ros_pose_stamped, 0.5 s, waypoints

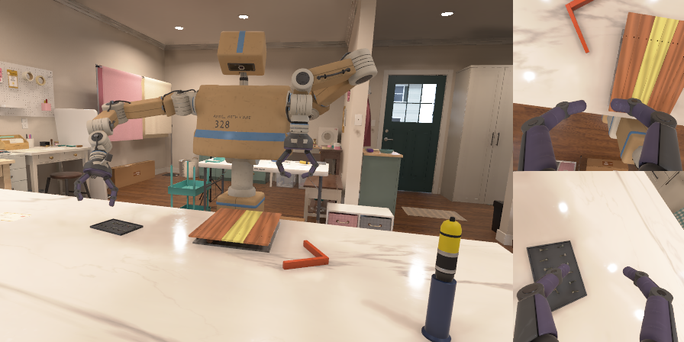R 493 -355 108, 56 36 -74, 78 -53 33, 82, tips 0 -53 146, 0 46 146. L 329 279 201, 0 0 -100, 21 -98 0, 32, tips 0 25 130, 0 -24 130. Base. Camera 1323 390 378, -96 -24 -16, -24 97 4
right_pose: {position: {x: 0.4931, y: -0.3554, z: 0.1076}, orientation: {x: -0.797, y: -0.487, z: -0.357, w: 0.009}}
right_gripper: {position: 0.0816}
right_thumb: {thumb_x: 0.0000, thumb_y: -0.0526, thumb_z: 0.1462}
right_index: {index_x: 0.0000, index_y: 0.0457, index_z: 0.1462}
left_pose: {position: {x: 0.3289, y: 0.2792, z: 0.2014}, orientation: {x: 0.994, y: 0.108, z: -0.003, w: 0.002}}
left_gripper: {position: 0.0323}
left_thumb: {thumb_x: 0.0000, thumb_y: 0.0248, thumb_z: 0.1298}
left_index: {index_x: 0.0000, index_y: -0.0241, index_z: 0.1300}
base: {forward: 0.0000, left: 0.0000, turn_left: 0.000}

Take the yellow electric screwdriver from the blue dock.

right_pose: {position: {x: 0.5563, y: -0.3350, z: 0.1381}, orientation: {x: -0.763, y: -0.215, z: -0.610, w: 0.007}}
right_gripper: {position: 0.0535}
right_thumb: {thumb_x: 0.0000, thumb_y: -0.0369, thumb_z: 0.1366}
right_index: {index_x: 0.0000, index_y: 0.0310, index_z: 0.1303}
left_pose: {position: {x: 0.3289, y: 0.2795, z: 0.2012}, orientation: {x: 0.994, y: 0.107, z: -0.003, w: 0.002}}
left_gripper: {position: 0.0322}
left_thumb: {thumb_x: 0.0000, thumb_y: 0.0247, thumb_z: 0.1297}
left_index: {index_x: 0.0000, index_y: -0.0245, index_z: 0.1300}
